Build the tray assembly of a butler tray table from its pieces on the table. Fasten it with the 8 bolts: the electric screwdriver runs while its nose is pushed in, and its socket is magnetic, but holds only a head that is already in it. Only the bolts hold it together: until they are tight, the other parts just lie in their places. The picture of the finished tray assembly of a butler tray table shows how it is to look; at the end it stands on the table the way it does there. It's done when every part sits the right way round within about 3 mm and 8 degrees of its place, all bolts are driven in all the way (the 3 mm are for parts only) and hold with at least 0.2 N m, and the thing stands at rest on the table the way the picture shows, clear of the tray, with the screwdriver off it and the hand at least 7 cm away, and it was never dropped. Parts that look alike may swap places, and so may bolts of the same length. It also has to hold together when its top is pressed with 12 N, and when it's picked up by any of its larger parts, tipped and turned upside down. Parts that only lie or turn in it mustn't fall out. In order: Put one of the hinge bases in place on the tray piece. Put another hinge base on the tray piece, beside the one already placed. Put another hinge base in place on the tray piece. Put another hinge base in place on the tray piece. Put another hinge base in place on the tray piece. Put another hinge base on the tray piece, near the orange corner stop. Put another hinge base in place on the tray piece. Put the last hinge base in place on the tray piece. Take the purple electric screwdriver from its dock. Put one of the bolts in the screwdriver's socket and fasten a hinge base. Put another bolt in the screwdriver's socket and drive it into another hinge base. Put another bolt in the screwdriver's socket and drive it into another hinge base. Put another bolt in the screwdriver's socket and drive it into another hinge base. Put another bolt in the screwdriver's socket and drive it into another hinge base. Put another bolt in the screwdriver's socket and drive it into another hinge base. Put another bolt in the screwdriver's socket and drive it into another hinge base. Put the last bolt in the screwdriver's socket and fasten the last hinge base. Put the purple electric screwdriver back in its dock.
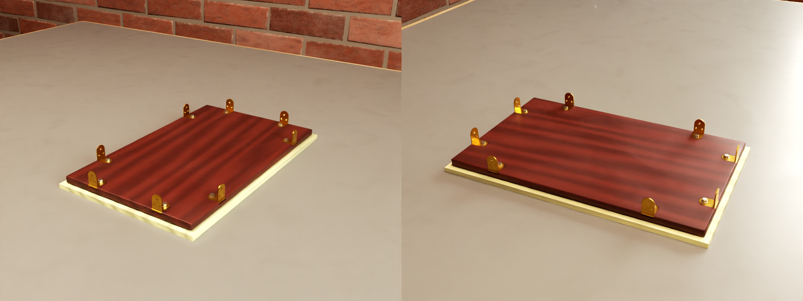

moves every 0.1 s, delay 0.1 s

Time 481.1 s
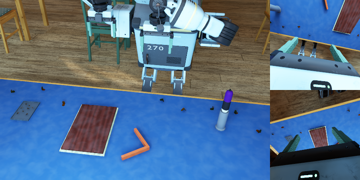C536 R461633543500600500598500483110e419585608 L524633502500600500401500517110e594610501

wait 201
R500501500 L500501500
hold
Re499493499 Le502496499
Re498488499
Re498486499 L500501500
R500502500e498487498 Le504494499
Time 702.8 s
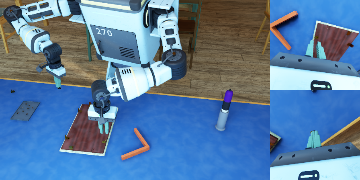C536 R396706540496600501425496566000e340624585 L467700446500600500401500514012e539628467

R547499480499520499500
R547498481499519499500
R547497481499519499500
R547498480499520499500e531515458
R548500480499520499500
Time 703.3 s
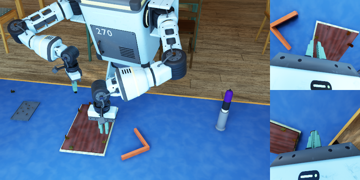C536 R422705529498600501454498589000e352633561 L467700446500600500401500514012e539628467

R549500480499519499500
R549499480499519499500
R548499480499519499500
R546499480499519499500
R544500480500518499500
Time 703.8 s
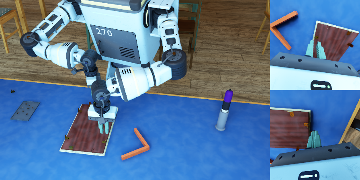C536 R448705518499600501488499599000e373642541 L467700446500600500401500514012e539628467

R542501481500517499500
R533505486499513499500e532506487
R522507490499509500500
R510508495499505500500
R503507498
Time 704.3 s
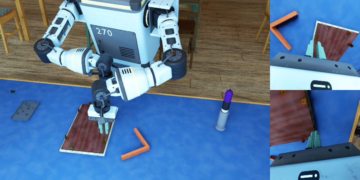C536 R465707510500600500513500599000e391647533 L467700445500600500401500514012e539628467

hold
R500501500
hold
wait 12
R500501500
R501503499
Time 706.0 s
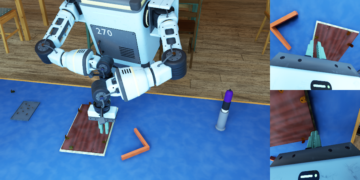C536 R466709510500600500514500599000e392648533 L467700446500600500401500514012e539628467

R501506499
R500506500
R499506501
R500506501
R500506500
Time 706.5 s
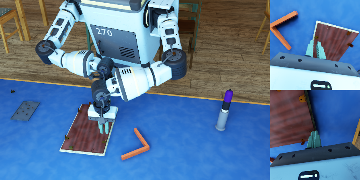C536 R466711509500600500514500599000e393649533 L467700446500600500401500514012e539628467

R501506500
R500506500
R500505500
R500505500
R500506500
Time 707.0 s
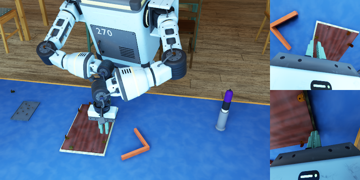C536 R466714509500600500514500599000e393651534 L467700446500600500401500514012e539628467

R500500500
hold
hold
hold
hold
hold
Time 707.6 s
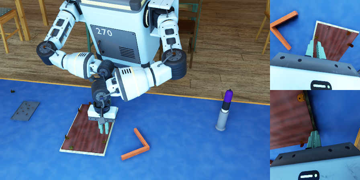C536 R466714509500600500514500599000e393651534 L467700446500600500401500514012e539628467

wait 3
R500501500
R499501500
R498501500
R497501501
R497501501
R498501500
R498501500
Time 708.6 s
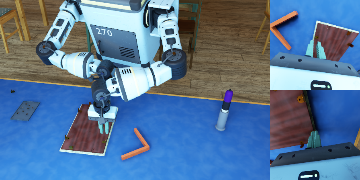C536 R465714510501600500514500599000e392651534 L467700446500600500401500514012e539628467

hold
R499501499
R500501498
R500501497
R501501496
R501501497
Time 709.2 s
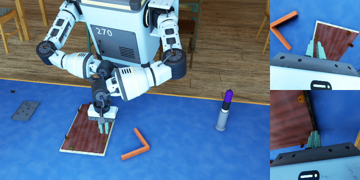C536 R465715509500600500514500599000e393651534 L467700446500600500401500514012e539628467

R500501497
R500500498
hold
R500500500
hold
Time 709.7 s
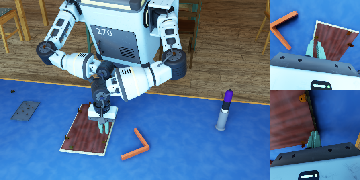C536 R465715508500600500514500599000e393651534 L467700446500600500401500514012e539628467

hold
hold
Re505526516
hold
hold
hold
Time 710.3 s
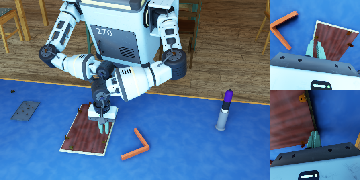C536 R465715509500600500514500599000e394657538 L467700445500600500401500514012e539628467

R500501500
hold
hold
hold
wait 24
R500500500501500500514
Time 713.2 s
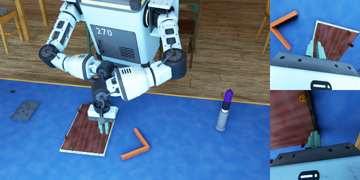C536 R465715508500600500514500599000e394657538 L467700446500600500401500514012e539628467

R500500500501500500512
hold
hold
R500499500
R500495500
R497491500500501500500
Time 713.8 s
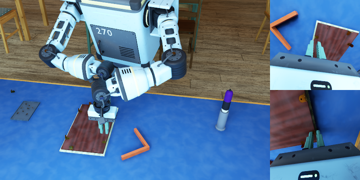C536 R465714508500600500514500599012e394657538 L467700446500600500401500514012e539628467

R490487502500503500500
R481487505500506500514
R468490509500511500500
R458495512500515500500
R452498513500516500500
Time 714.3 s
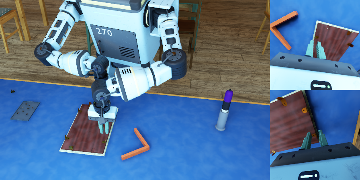C536 R457709511500600500523500597026e386656541 L467700445500600500401500514012e539628467

R451500513500517500500
R450501513500518500500
R448501514500518500500
R448501514500517500500e464490537
R449501515501517500500
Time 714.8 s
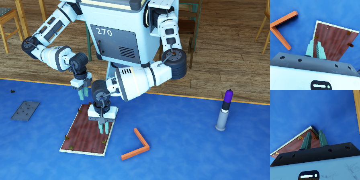C536 R430708518501600500553500585026e365654559 L467700445500600500401500514012e539628467

R450499514501517501500
R450499515500517501500
R450500515500518500500
R450500515500518500500
R449500515500517500500
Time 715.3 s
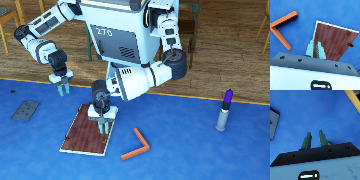C536 R403708526500600500578500563026e349647581 L467700446500600500401500514012e539628467

R449500514500517500500
R447501514500518500500e488477535
R448501513500518500500
R448500514500517500500
R448500514501517500500
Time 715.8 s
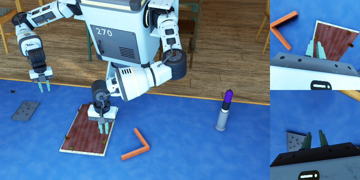C536 R375708534500600500594500534026e342636602 L467701446500600500401500514012e539629467

R449499514500517500500
R449499514500518500500
R449499514500518501500
R449500514500517501500
R450501515500517500500
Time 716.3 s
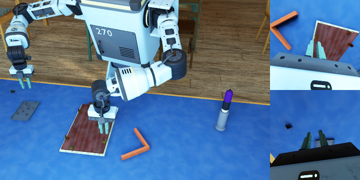C536 R347708541500600500600500502026e341628614 L467700446500600500401500514012e539628467

R454502513500516500500
R462504510500513500500
R473506507500509500500
R485506505500505501500
R495505502
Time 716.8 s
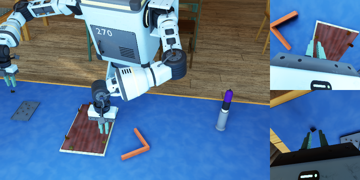C536 R325710548501600500597499476026e341626617 L467700446500600500401500514012e539628467

hold
R500501500
hold
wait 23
R500500500500502500505
R499501499500507500500
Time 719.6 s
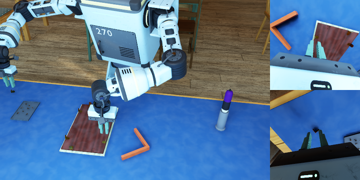C536 R323711548500600500597500475026e341626617 L467700446500600500401500514012e539628467

R499501499500515500500
R498502500500525500500
R497503500500534500500e499499497
R496504499500541500500
R496504498500543500500
